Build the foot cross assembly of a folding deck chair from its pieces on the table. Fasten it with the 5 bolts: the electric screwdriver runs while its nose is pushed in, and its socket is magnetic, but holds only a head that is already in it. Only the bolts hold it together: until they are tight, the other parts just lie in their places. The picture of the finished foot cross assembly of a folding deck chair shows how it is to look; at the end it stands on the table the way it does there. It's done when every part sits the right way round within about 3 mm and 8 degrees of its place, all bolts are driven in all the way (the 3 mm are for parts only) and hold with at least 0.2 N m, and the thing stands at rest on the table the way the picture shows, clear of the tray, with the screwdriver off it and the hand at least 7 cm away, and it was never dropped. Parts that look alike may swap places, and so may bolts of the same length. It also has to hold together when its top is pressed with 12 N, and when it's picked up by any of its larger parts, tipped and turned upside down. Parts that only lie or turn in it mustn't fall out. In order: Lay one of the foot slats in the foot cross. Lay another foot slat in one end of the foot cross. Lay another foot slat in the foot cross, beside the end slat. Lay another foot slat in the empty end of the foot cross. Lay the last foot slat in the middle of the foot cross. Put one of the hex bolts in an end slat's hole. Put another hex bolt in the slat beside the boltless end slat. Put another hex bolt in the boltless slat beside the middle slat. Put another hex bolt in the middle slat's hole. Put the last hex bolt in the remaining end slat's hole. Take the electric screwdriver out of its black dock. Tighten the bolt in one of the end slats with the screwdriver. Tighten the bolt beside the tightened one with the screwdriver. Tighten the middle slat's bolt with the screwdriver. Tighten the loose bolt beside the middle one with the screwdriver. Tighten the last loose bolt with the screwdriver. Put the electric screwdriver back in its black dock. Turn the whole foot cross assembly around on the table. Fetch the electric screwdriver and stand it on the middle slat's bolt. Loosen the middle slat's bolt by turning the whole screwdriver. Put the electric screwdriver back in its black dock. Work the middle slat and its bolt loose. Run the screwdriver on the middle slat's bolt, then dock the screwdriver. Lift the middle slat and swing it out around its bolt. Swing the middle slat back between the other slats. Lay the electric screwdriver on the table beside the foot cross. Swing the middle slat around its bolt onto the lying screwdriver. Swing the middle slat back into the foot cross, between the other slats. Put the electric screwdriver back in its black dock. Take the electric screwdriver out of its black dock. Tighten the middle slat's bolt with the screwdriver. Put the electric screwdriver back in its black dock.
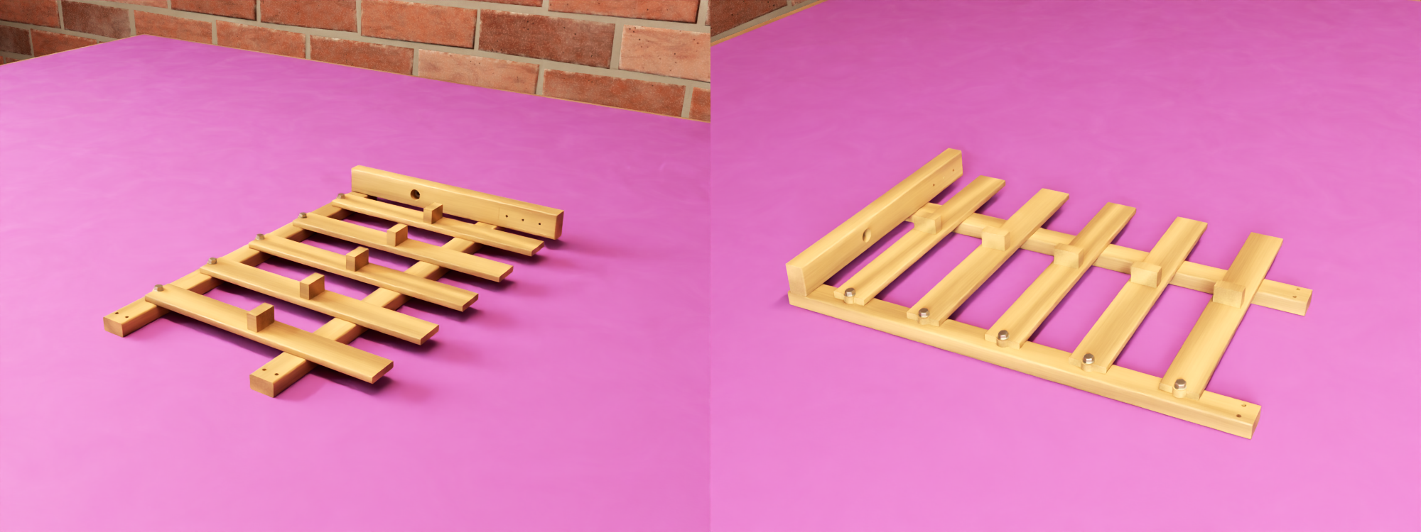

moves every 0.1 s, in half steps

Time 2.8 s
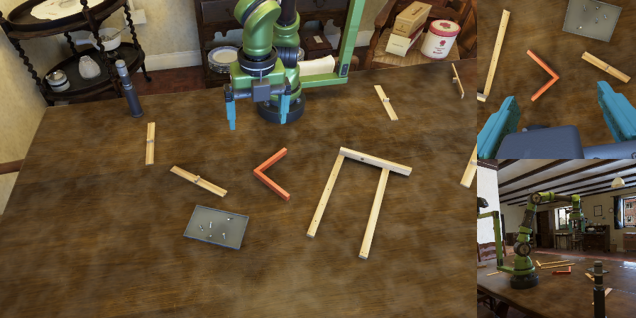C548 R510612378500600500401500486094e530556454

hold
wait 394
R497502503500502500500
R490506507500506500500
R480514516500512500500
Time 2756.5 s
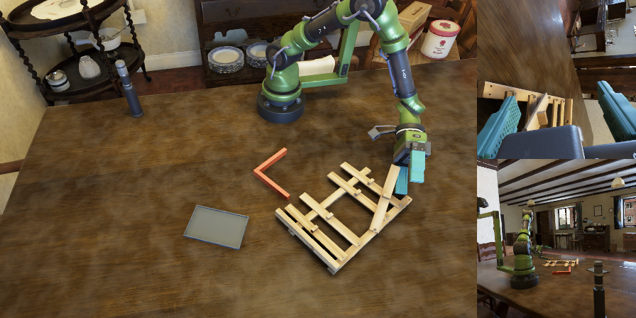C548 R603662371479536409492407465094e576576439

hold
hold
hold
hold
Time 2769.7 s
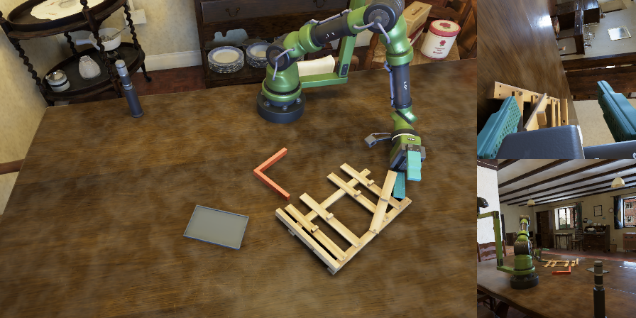C548 R604666373478520404496402481094e586585440

R500500500
hold
hold
hold
hold
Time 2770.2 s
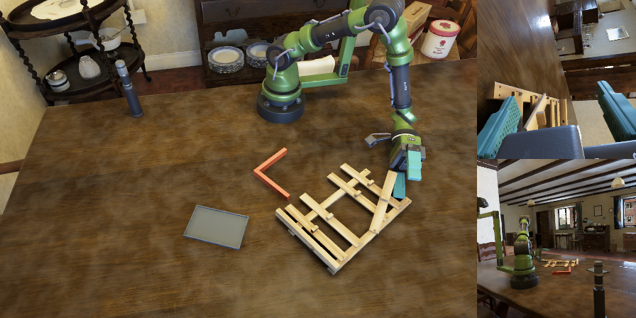C548 R604666373478519404496402481094e586585441

hold
hold
hold
hold
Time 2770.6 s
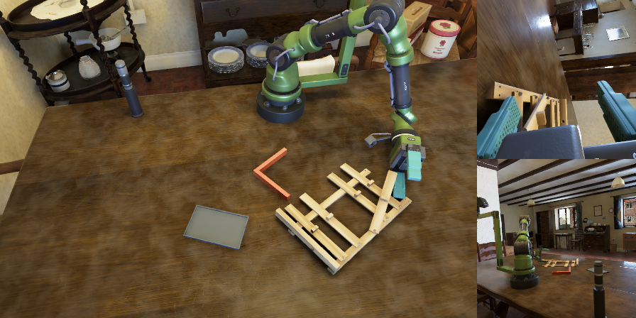C548 R604666373478519404496402481094e586585441

hold
hold
hold
hold
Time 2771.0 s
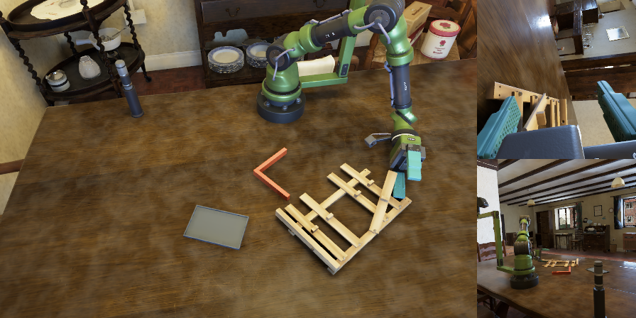C548 R604666373478519404496402481094e586585441

hold
hold
hold
hold
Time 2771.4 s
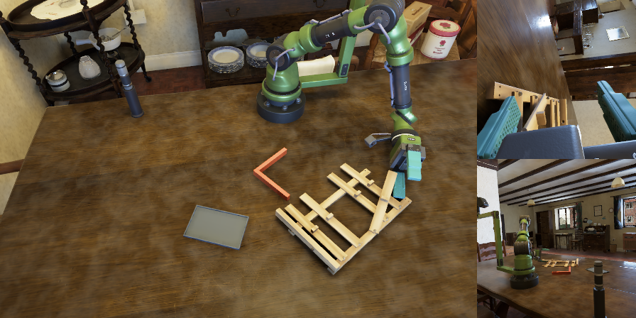C548 R604666373478519404496402481094e586585441

hold
hold
hold
hold
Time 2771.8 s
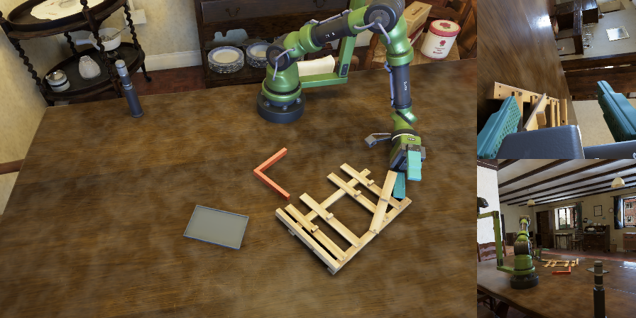C548 R604666373478519404496402481094e586585441

hold
hold
hold
hold
